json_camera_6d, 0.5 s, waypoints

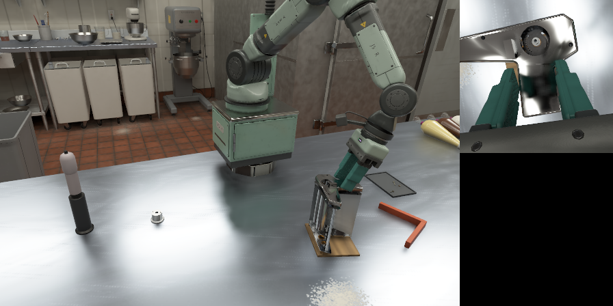R 287 67 774, -39 83 41, -1 -44 90, 41. Camera 579, 1 -90 -44
{"arm": {"position": [0.287, 0.067, 0.774], "rotation": [-0.921, -0.345, -0.182, -0.011, -0.444, 0.896], "gripper": 0.041}}

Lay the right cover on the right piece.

{"arm": {"position": [0.287, 0.074, 0.778], "rotation": [-0.921, -0.345, -0.182, -0.011, -0.444, 0.896], "gripper": 0.032}}
